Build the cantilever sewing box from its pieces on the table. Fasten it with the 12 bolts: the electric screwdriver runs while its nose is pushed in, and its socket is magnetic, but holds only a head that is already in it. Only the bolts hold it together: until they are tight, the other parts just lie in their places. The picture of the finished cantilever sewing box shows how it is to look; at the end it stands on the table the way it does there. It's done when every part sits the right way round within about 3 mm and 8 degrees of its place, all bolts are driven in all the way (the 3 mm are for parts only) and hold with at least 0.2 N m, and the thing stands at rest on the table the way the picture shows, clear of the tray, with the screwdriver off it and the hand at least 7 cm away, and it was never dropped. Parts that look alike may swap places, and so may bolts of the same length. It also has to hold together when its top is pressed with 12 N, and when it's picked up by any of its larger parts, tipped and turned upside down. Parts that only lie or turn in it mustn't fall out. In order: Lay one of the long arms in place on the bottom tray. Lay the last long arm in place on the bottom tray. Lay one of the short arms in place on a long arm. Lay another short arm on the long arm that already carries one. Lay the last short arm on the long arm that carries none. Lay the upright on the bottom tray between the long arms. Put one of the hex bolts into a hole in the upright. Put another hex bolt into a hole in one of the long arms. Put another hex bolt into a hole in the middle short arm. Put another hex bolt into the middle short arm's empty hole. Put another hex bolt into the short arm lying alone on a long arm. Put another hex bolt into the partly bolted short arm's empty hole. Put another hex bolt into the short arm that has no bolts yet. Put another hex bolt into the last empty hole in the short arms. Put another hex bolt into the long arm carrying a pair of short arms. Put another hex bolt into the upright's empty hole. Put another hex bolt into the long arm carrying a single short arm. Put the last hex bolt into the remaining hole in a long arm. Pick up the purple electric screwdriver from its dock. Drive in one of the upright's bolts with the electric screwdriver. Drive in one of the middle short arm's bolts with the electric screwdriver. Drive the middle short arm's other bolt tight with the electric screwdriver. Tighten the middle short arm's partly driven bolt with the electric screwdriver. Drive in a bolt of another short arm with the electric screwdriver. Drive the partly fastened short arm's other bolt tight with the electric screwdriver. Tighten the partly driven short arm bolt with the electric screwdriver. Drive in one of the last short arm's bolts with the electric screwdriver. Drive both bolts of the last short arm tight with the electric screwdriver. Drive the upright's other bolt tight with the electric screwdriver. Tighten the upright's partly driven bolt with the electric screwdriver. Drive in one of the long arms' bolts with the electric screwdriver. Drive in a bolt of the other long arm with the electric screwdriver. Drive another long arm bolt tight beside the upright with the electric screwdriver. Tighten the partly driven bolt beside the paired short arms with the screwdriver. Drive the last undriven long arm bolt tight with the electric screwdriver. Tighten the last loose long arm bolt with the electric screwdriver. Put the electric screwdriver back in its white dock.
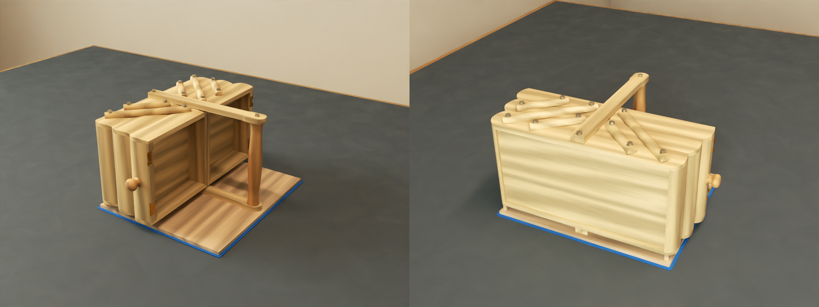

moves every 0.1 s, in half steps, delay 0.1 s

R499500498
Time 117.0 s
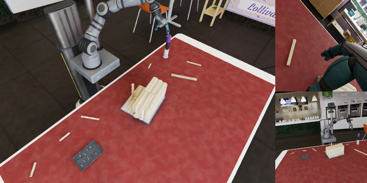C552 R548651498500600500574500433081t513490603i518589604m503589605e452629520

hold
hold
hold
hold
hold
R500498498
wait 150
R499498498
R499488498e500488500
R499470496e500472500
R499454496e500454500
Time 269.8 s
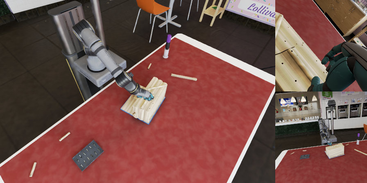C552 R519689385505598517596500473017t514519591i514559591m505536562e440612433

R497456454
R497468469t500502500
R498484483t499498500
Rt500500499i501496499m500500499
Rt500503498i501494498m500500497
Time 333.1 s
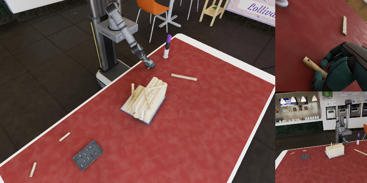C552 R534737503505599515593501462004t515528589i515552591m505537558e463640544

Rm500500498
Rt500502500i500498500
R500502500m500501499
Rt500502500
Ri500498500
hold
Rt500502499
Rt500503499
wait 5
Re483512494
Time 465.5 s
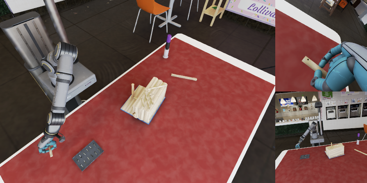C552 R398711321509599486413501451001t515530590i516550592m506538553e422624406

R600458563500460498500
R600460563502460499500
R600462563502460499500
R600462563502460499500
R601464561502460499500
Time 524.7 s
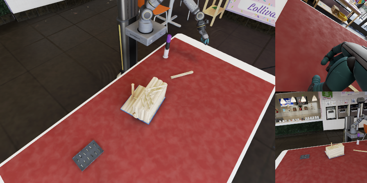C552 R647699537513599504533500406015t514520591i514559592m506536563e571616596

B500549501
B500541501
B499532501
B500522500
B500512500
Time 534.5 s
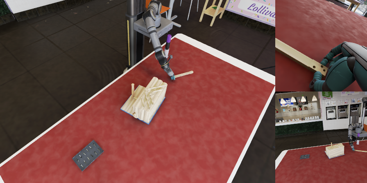C552 R578737471535593512534499406007t515526589i515553591m506538555e530655554

R501494502499500506500
R501476502496500516500m500500499
R501454502492500525500i500497499
R500440500491500531500t500503499
R502438500490500533500
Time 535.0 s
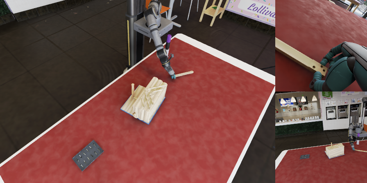C552 R578733472528595510534500406007t515526590i515553591m506538554e533649555

R504438501488500534500
R504438501487500536500
R504438501487500536500
R502440500487500538500
R504442501487500538500
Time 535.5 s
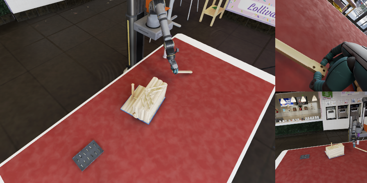C552 R578720471502600501534500406006t515526590i515553591m506537554e547633560

R502442500486500540500
R502442500486500540500
R502446500486502540500
R504450501486502540500
R504452499486500542500
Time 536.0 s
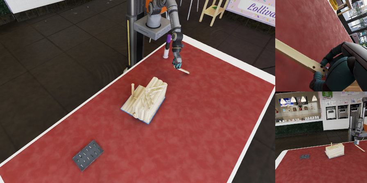C552 R577707471473596490534500406006t515526590i515553591m506537554e564626568

R502454499486500542500
R502458499486500542500
R502462500486500540500
R502466500486500540500
R500468500486500540500
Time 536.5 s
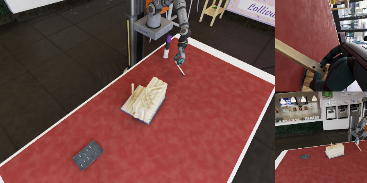C552 R577696471445581480534500406006t515526590i515553591m506537554e578627575

R500474500486500542500
R502478500486500542500
R502482500484500539500
R502486500484500539500
R502496500485500536500
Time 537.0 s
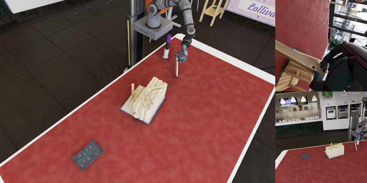C552 R576689470423557472534501406006t515526590i515553591m506537554e589633580

R502506500488500532500
R515512506494500517500
R532512512500500502500
R547510517505502489500
R553510519506500485500
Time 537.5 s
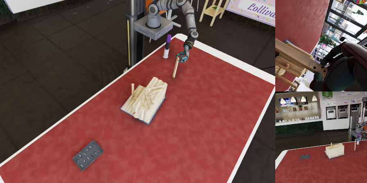C552 R578689471414540469534500406006t514526590i515553591m506537554e596641583

R553510519506500483500t501504499
R551514518506500483500
R551516518506500483500
R550518516506500483500
R550522516506500485500
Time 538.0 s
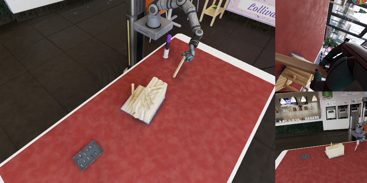C552 R591692476419551471534500406006t514526590i515553591m506538554e596639584

R550526516506500485500
R549530518506500483500
R547534517506500483500
R544534514506500483500i500498500
R542536512506500483500
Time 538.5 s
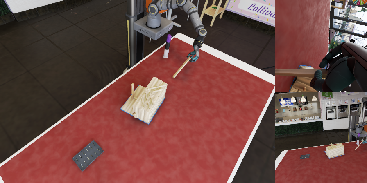C552 R602698480426562473534500406002t515529589i515550590m506538554e596640584

R485490494499500504500i500499500
Rt499501500i500498500
hold
Rt500502500i500498500
R500498500t500502500i500498500
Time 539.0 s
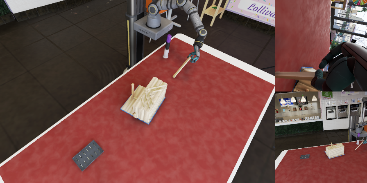C552 R603699480427563474534500406000t515531589i515548590m506538554e596640584

Rt500502500
Rt500501500
Rt499495501i499505501m500499503
Rt499489503i498511501m500500504
Rt499486502i498514501m500499507
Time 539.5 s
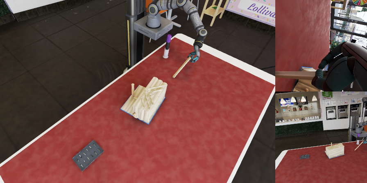C552 R603699480427563474534500406000t515530589i515549591m506537555e596640584

Rm500500506
Rt500493500
Rt500497499
hold
hold
hold
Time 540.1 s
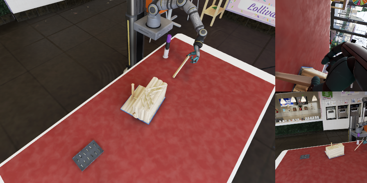C552 R603699480427563474534500406019t514517590i514561592m506537562e596640584

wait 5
R500496500
R500484500
R500472500
R498466500
R496470499
R498480500
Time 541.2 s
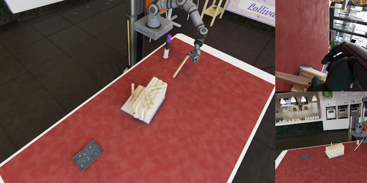C552 R603695480427563474534500406019t514517590i514561592m506537562e596638584

hold
hold
hold
hold
hold
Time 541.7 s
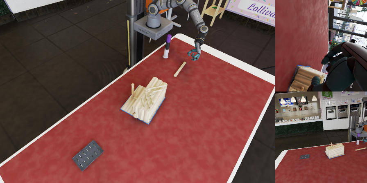C552 R603692480427563474534500406019t514517590i514561592m506537562e595637584

hold
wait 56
R497496497501500494500
R493492496506500483500i500499500
R487490495512500468500t500501500
R481494495517500455500t500503500i501496499m500500498
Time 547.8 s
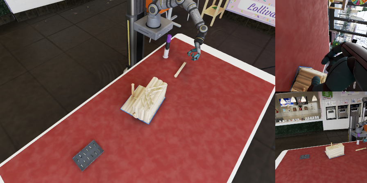C552 R602692480431568475534500406019t514517590i514561592m506537562e594636584

R475498492522500443500t500504500i501496499m500500497
R471502491524500434500
R470506489525500430500t500500501i500501500m500500502
R468508486525500428500i499502501
R470512487524500432500t500499500
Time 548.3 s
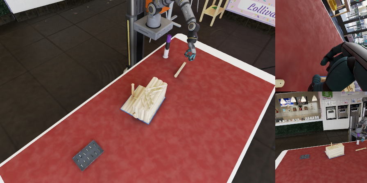C552 R598694479469595490534501406014t514520591i515558591m506537561e578624578

R472512489521500439500
R479514493518500451500
R485514494514500460500
R491512496508500473500
hold
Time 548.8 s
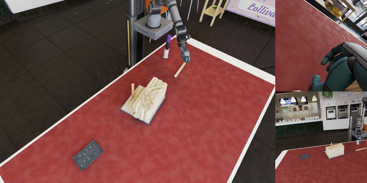C552 R594697477509600504533500406015t514520590i514559592m506537562e558622569

hold
hold
hold
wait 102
R501498502502496500500
R502492509502486500500
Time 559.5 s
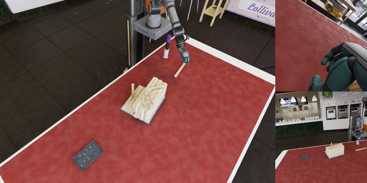C552 R594698477512599504533500406015t514520590i514559592m506537562e555623568

R502488517500470500500
R503486531500452500500
R502490544500438498500
R503496548500434498500
R504504544500436498500
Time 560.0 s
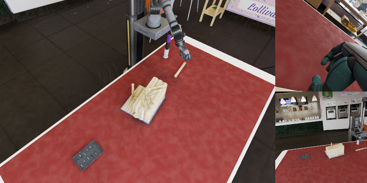C552 R594696483510599509561501421016t514520590i514559592m506537562e548622568

R506510534502448500500
R505514524502462500500
R503510513502478500500
hold
hold
